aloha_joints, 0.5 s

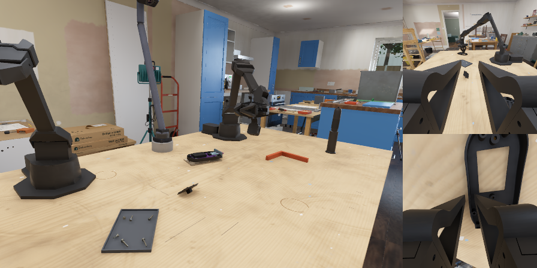R joints -36 32 83 0 66 4, 449 -750 19, -1 1 -100, 63 77 0, 14. L joints 33 13 114 111 64 44, 365 66 225, -1 -100 -1, -100 1 -8, 26. Camera 836 -689 337, -64 74 -23, 75 66 4
[0.578, 0.229, 1.986, 1.935, 1.121, 0.763, 0.39, -0.624, 0.561, 1.449, 0.002, 1.145, 0.061, 0.21]

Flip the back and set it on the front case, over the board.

[0.578, 0.229, 1.986, 1.935, 1.121, 0.763, 0.39, -0.624, 0.565, 1.453, 0.001, 1.137, 0.061, 0.09]
